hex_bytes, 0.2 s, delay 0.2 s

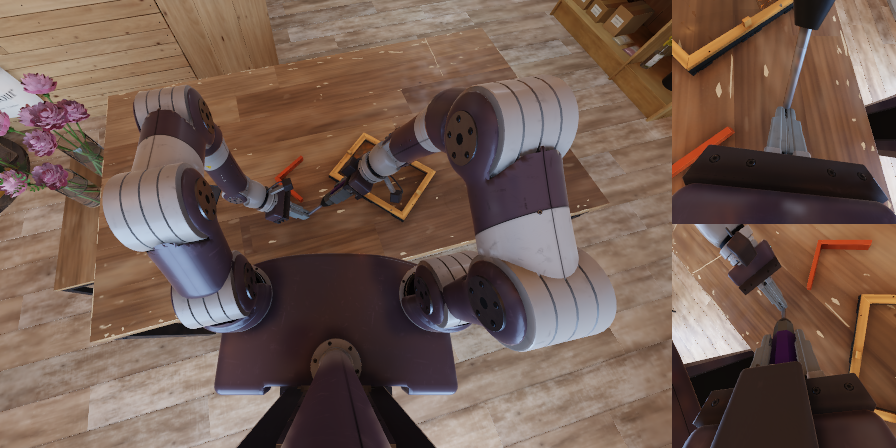R 6 613 336, -56 83 -1, 32 22 92, 31. L -99 749 335, 67 74 1, 1 0 -100, 1. Base. Head 0 68. Camera 827, 0 93 37, 100 0 0

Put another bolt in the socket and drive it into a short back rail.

800800800800800800FF08028028087FB8157FED2F800800800800800
